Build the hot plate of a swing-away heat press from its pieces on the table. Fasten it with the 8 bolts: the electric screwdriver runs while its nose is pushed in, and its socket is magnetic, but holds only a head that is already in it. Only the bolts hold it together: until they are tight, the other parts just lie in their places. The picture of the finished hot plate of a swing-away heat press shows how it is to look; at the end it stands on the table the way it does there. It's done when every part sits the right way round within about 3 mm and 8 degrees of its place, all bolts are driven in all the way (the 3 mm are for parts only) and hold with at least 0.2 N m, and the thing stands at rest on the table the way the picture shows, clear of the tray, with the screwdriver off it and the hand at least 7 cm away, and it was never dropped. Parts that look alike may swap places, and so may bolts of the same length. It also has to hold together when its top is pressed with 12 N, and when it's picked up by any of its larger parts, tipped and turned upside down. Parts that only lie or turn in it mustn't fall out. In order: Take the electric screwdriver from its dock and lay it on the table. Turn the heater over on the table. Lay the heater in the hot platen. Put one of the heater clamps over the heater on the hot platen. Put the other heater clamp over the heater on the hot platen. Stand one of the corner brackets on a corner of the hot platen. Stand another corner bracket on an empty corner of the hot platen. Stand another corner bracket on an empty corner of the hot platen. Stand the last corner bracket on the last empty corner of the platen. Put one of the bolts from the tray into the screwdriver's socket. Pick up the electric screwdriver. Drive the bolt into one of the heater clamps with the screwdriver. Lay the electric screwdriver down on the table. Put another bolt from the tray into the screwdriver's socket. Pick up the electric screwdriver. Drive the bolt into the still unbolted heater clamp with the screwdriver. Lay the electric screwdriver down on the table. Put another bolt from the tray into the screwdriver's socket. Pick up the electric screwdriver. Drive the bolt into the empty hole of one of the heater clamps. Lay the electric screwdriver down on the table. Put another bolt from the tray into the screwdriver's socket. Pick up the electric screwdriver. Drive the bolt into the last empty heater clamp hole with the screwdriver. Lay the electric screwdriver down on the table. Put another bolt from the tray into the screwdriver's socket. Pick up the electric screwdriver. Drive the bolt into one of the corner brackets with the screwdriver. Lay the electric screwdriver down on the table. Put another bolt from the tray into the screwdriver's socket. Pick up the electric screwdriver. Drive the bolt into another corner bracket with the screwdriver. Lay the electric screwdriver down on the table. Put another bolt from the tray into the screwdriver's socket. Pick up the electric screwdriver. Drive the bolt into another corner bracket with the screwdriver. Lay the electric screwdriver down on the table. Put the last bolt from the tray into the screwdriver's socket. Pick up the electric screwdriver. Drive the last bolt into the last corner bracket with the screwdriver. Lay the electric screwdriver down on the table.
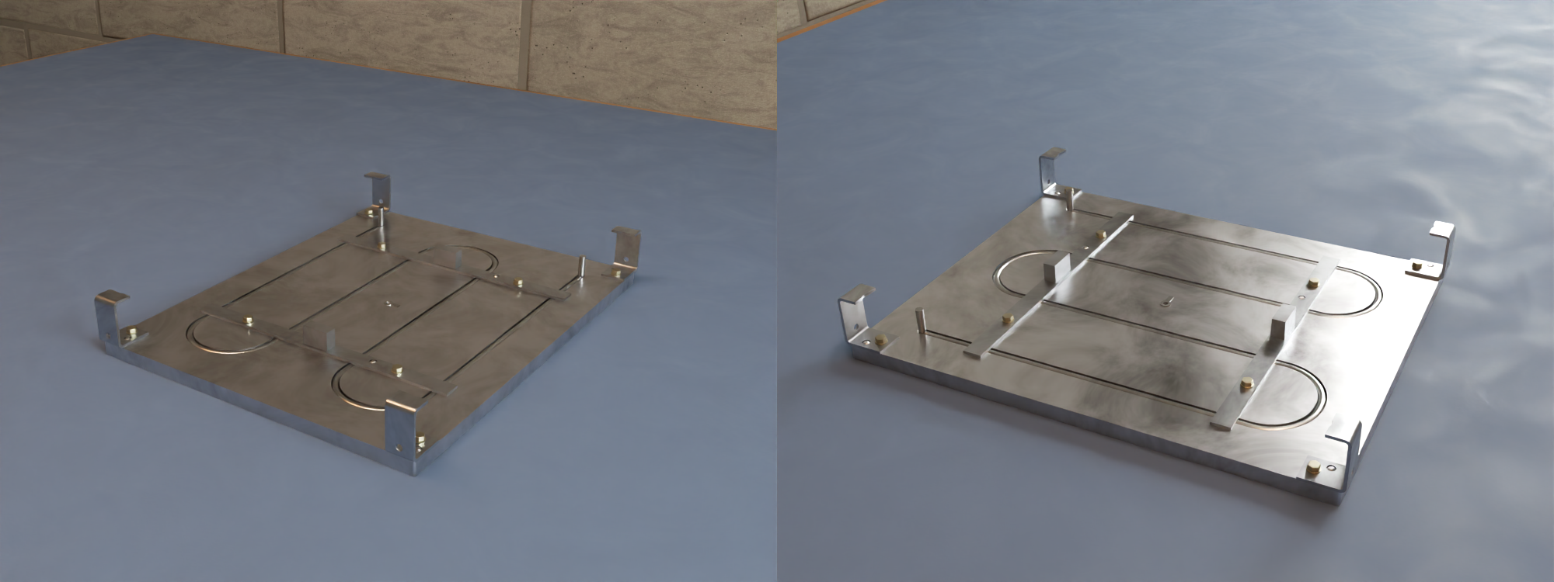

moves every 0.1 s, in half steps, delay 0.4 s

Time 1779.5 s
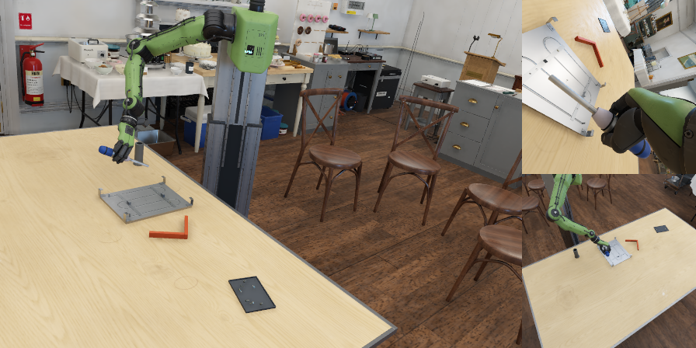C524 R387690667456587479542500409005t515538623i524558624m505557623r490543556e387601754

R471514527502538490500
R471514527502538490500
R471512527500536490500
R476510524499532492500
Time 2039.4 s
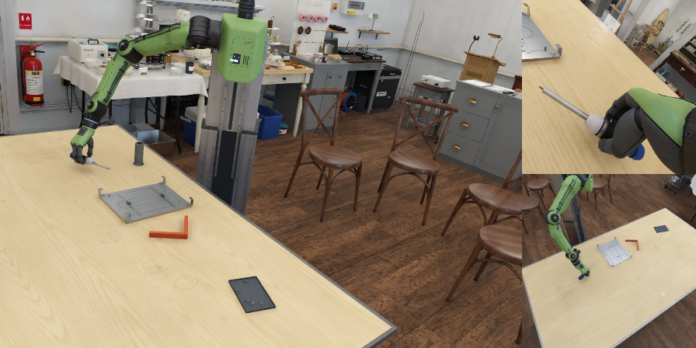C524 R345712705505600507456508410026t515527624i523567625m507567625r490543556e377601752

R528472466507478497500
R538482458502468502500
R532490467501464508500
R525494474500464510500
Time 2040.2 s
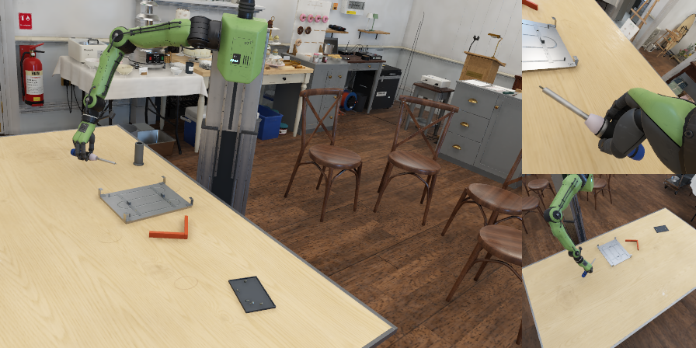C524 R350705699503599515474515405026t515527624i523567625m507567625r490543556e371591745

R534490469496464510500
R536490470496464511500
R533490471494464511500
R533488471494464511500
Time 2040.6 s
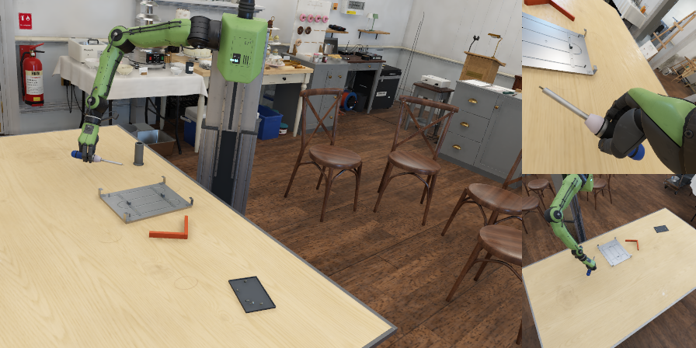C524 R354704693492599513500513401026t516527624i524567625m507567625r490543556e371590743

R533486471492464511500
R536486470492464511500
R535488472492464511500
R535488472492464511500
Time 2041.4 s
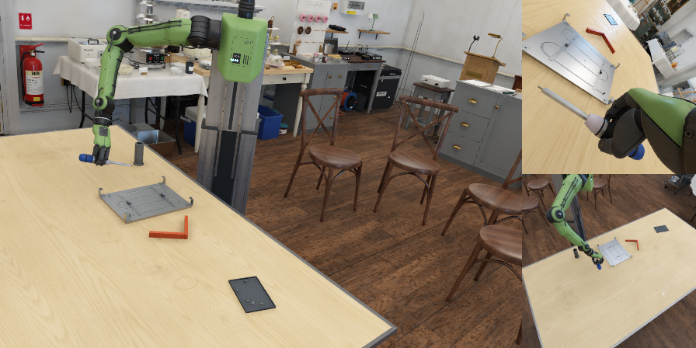C524 R367700680473596495548509413026t516527624i524567625m507567625r490543556e370589740

R539484474488466512500
R541482475486466512500
R543482477484466509500
R546482478484468509500
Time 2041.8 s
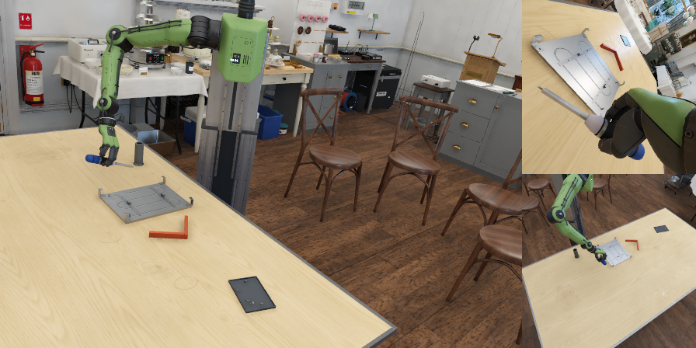C524 R374696673468593481568508427025t516527624i524567625m507567625r490543556e370589739

R549480476482468511500
R549478476480468511500
R549478476478470508500
R550478478476472508500
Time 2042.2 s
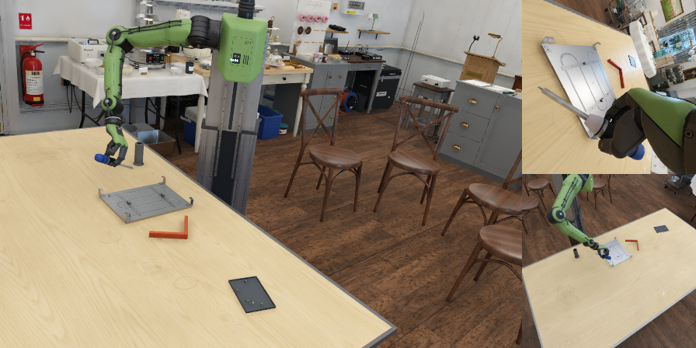C524 R382693667467587464583508444025t516527624i524567625m507567625r490543556e370590739

R550478482476472508500
R545480487478476508500
R536484490481484505500
R532488491483488503500
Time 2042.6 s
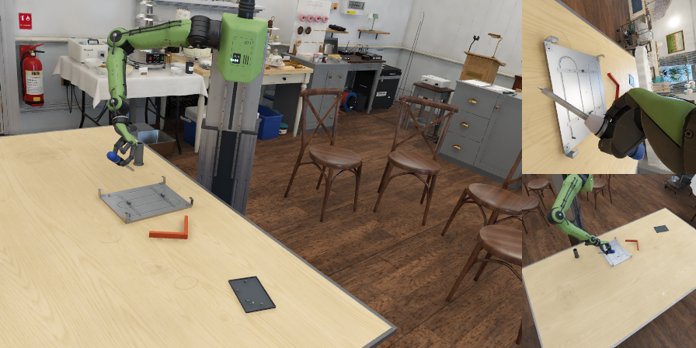C524 R393688661471578445593508463025t516527624i524567625m507567625r490543556e371592740

R530488493485490504500
R530488493485490504500
R529488495483490503500
R531488495483492503500
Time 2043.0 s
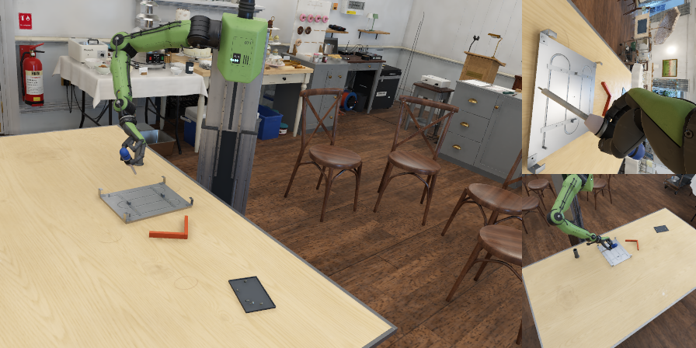C524 R402684657477567429597509477025t516527624i524567625m507567625r490543556e373596744

R529488495483494503500
R529488497481494503500
R531490499482496501500
R533490500482498501500
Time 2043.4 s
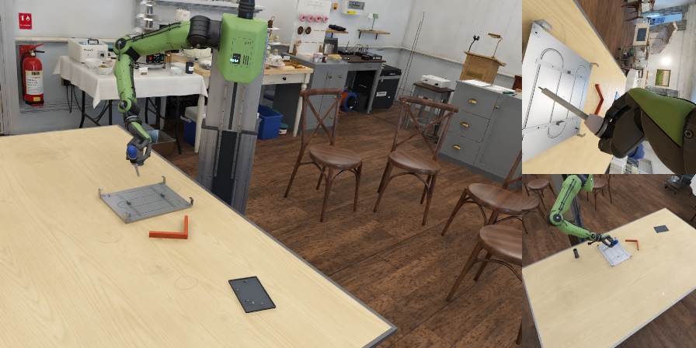C524 R408681655481558421598510484025t516527624i524567625m507567625r490543556e375601747

R533488500482498501500
R530490503482500501500
R530496505482502501500
R529498507482504501500
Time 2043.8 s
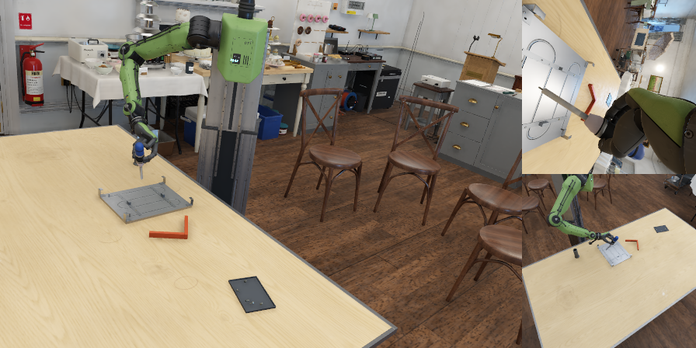C524 R414679654483547413599510486025t516527624i524567625m507567625r490543556e380607752

R532496505481506503500
R535500508479510503500
R538508515477516502500
R530510513483514503500
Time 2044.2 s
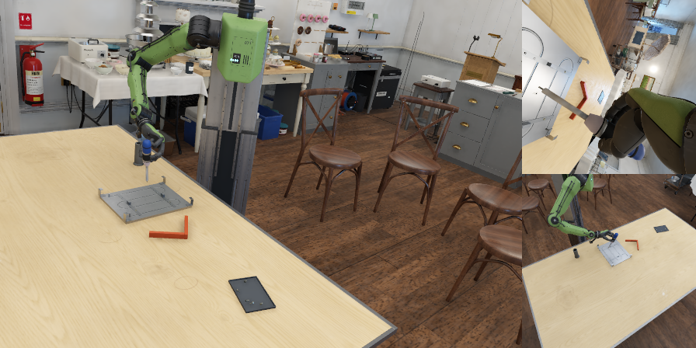C524 R420676655483535408598509485025t516527624i524567625m507567625r490543556e387614758

R515504507
hold
R498500500
hold
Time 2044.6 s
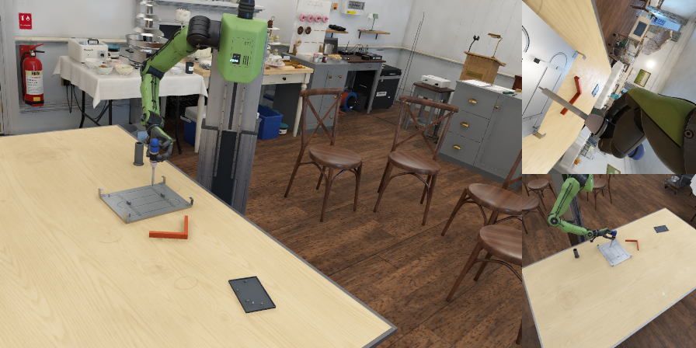C524 R427677656475520405597508476025t516527624i524567625m507567625r490543556e401624767

hold
B500500500
B492500499
B477500498
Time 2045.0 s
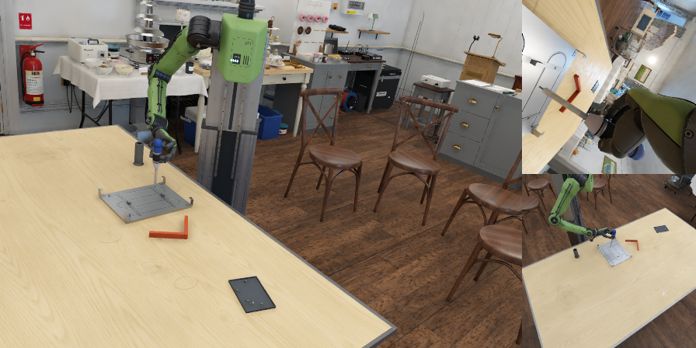C524 R428677657472517405596508473025t516527624i524567625m507567625r490543556e406626769

R499500504 B461500492
R497502516498502500500t501527490 B451501483
R497504518 B450502482
R499506508500502500500 B457502484
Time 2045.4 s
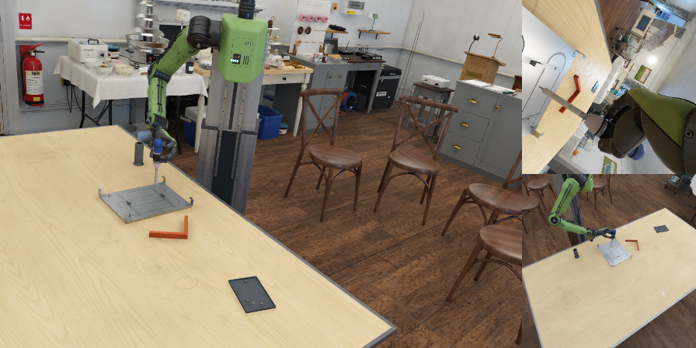C524 R429677657473517405596508474025t516527624i524567625m507567625r490543556e406626769

R503502494m499486495 B471502489
R504498487
R504496489
R504494490500498500500
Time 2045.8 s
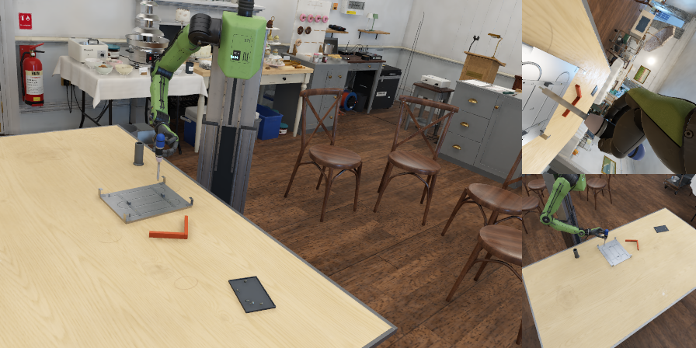C524 R427678678472516405596508473025t516527624i524567625m507567625r490543556e406626788

R505492495
R504492501
hold
hold
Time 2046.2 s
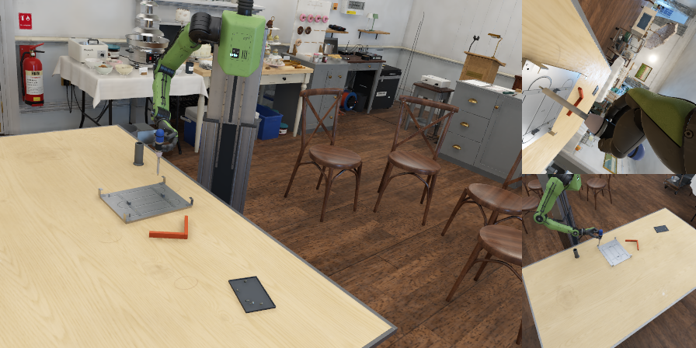C524 R425678686469517406595508470025t516527624i524567625m507567625r490543556e406626797

hold
hold
hold
B500500500
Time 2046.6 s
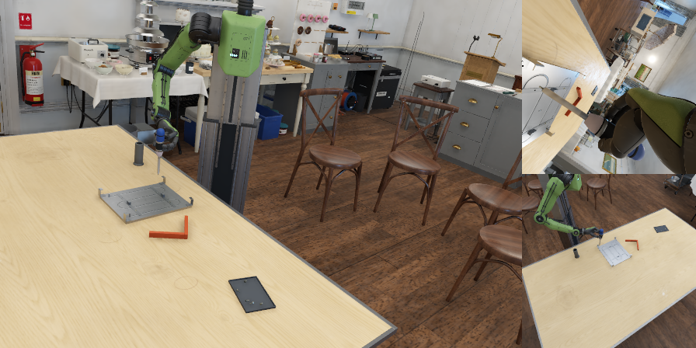C524 R426677685470516406595508471025t516527624i524567625m507567625r490543556e405626797

Rt500528490
hold
hold
hold
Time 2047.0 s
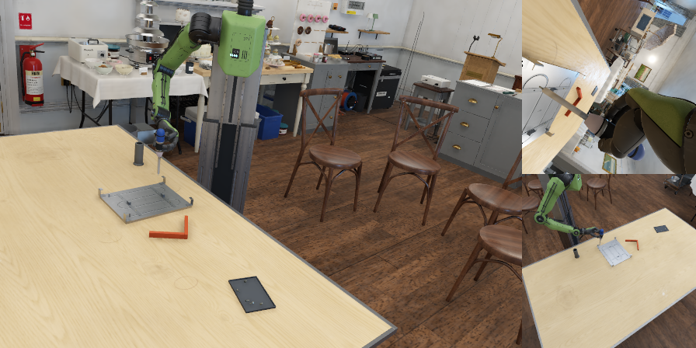C524 R426677684470517406595508471025t516527624i524567625m507567625r490543556e405626797

hold
hold
Rt502527490
hold
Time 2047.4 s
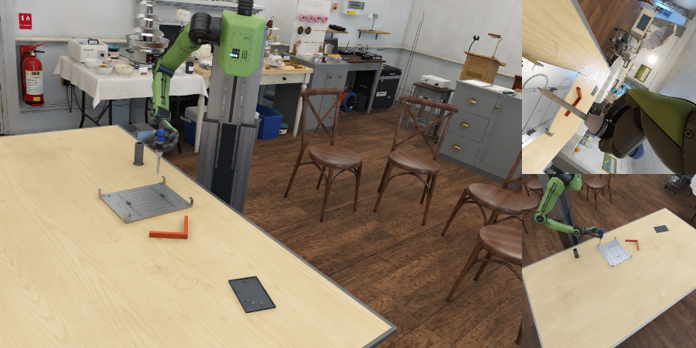C524 R426677684470517406595508471025t515527624i524567625m507567625r490543556e405626797

hold
hold
hold
hold
hold
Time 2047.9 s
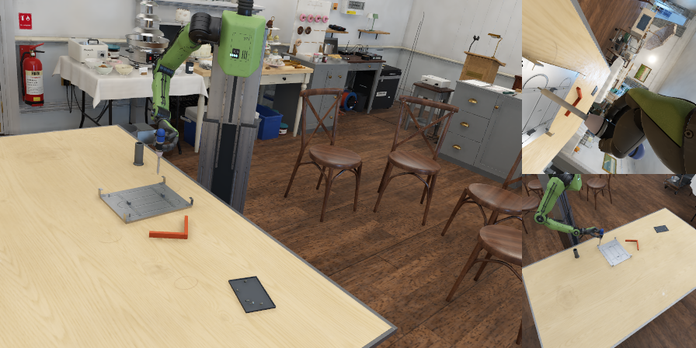C524 R426677684470517406595508471025t515527624i524567625m507567625r490543556e405626797

hold
hold
hold
hold
Rm499486494
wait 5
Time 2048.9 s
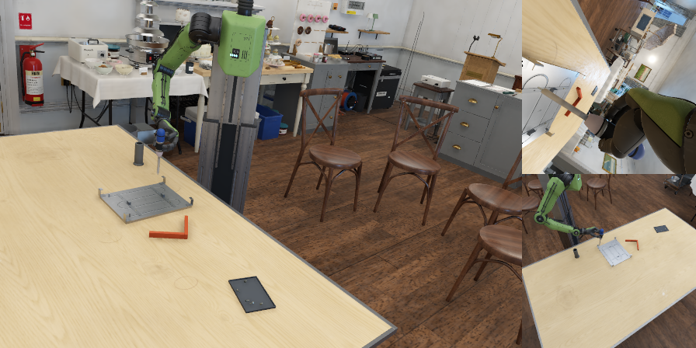C524 R426677684470517406595508471025t515527624i524567625m506567625r490543556e405626797

hold
hold
hold
Rt501528490
hold
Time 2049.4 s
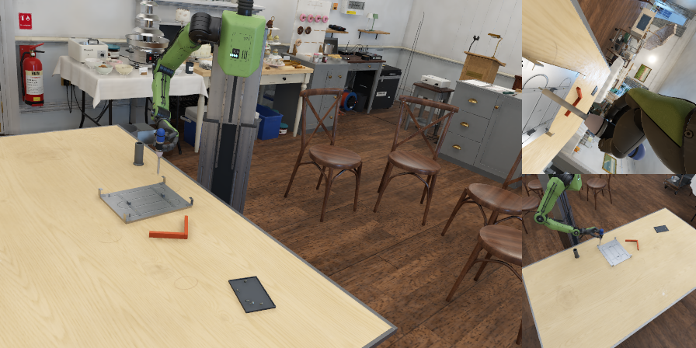C524 R426677684470517406595508471025t516527624i524567625m506567625r490543556e405626797

hold
hold
hold
Rm499486495
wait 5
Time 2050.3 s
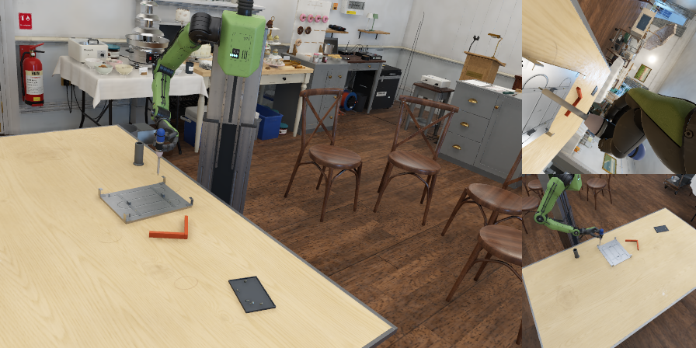C524 R426677684470517406595508471025t515527624i524567625m506567625r490543556e405626797

hold
hold
hold
hold
hold
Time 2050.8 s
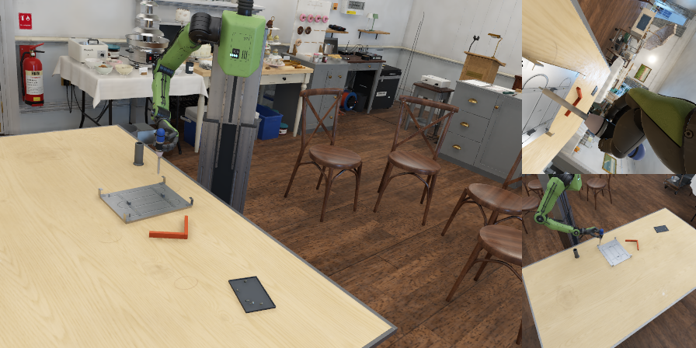C524 R426677684470517406595508471025t515527624i524567625m506567625r490543556e405626797

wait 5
R501500494500502500500
R501504482500508502500
R502510466501514504500
R506518454501518506500
R510522451499520506500
R514524454499518504500
R512522464500514502500
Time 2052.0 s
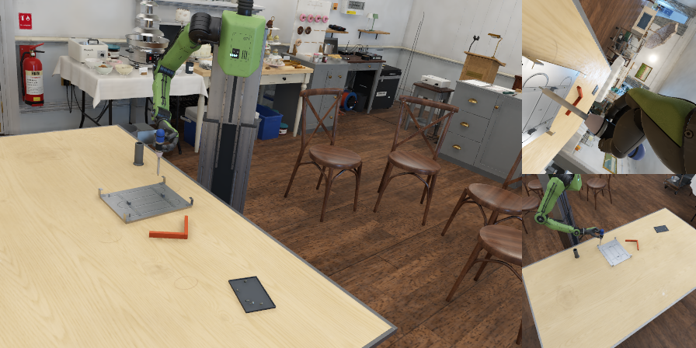C524 R426677683468516407595508469025t515527624i524567625m506567625r490543556e407628796

R509520473500508502500i498487496
R505518485502506500500
R504514490502504500500
R505508497500502500500
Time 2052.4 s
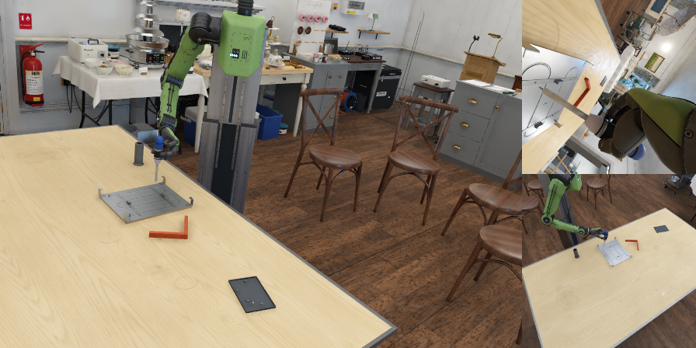C524 R427682673456515412590511457025t515527624i524567625m506567625r490543556e419638791

hold
hold
hold
hold
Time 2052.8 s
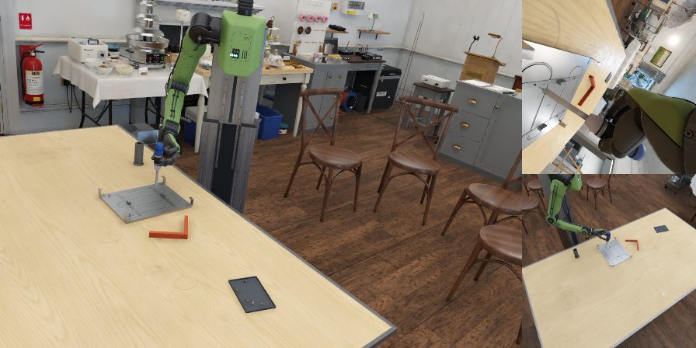C524 R428686669451515414587512452025t515527624i524567625m506567625r490543556e425642787

hold
hold
Rt500528490
hold
